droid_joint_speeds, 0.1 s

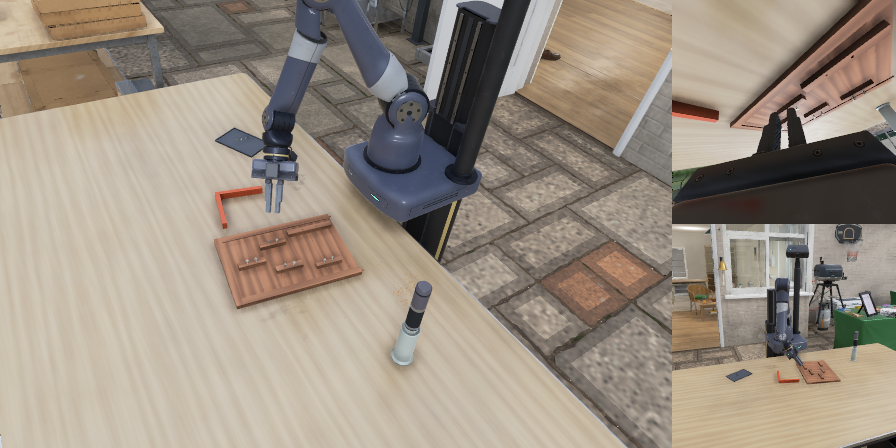R joints 23 45 116 76 38 38, 428 -9 831, 34 51 -79, -78 62 7, 12. Torso joints 500. Base. Camera 844 817 1641, -44 -59 -68, -84 54 8

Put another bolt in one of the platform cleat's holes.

[0.60, -0.20, 0.00, -0.65, 0.01, 0.82, 0.89, 0.000, 0.000, 0.000, 0.00]
